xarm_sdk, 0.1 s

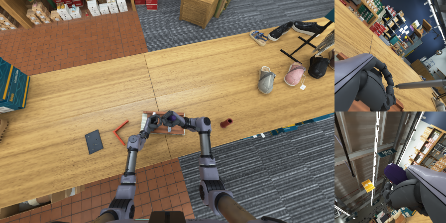R 372 34 1065, -53 83 19, 79 39 48, 0, tips 35 64 103, 21 39 66, 5 38 66, -11 34 62, -26 31 59. L 463 36 867, 33 -93 -13, -93 -35 10, 0, tips 16 -40 108, 21 -51 110, 5 -44 67, -12 -41 59, -27 -39 54. Base. Head 0 69. Camera 216 0 1645, 36 0 -93, 0 -100 0
right.set_servo_cartesian([371.8, 34.2, 1064.8, 68.2, -58.8, -128.7])
right.set_gripper_position(0)
right.move_thumb(34.9, 63.9, 102.6)
right.move_index(21.3, 38.9, 66.3)
right.move_middle(5.0, 37.9, 66.2)
right.move_ring(-10.8, 33.6, 62.2)
right.move_little(-25.7, 31.1, 59.0)
left.set_servo_cartesian([462.8, 36.5, 867.1, 141.2, -80.7, -31.2])
left.set_gripper_position(0)
left.move_thumb(15.7, -40.3, 108.1)
left.move_index(21.2, -51.0, 109.6)
left.move_middle(5.0, -43.9, 67.2)
left.move_ring(-11.5, -41.0, 59.2)
left.move_little(-27.3, -38.6, 54.4)
base.move(0.0, 0.0, 0.0)
head.move(0.0, 68.7)

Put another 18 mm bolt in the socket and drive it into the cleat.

right.set_servo_cartesian([372.0, 34.5, 1065.2, 68.9, -58.9, -129.2])
right.move_thumb(34.5, 65.3, 101.6)
right.move_index(20.3, 44.9, 59.3)
right.move_middle(7.0, 47.0, 57.4)
right.move_ring(-9.8, 41.6, 54.2)
right.move_little(-25.7, 40.3, 46.3)
left.set_servo_cartesian([461.8, 35.3, 869.3, 141.2, -80.7, -31.2])
left.move_thumb(17.4, -43.4, 106.9)
left.move_index(21.2, -46.8, 106.7)
left.move_middle(5.0, -43.9, 66.4)
left.move_ring(-11.4, -40.8, 58.8)
left.move_little(-27.1, -38.1, 53.8)
base.move(0.0, 0.1, 0.0)
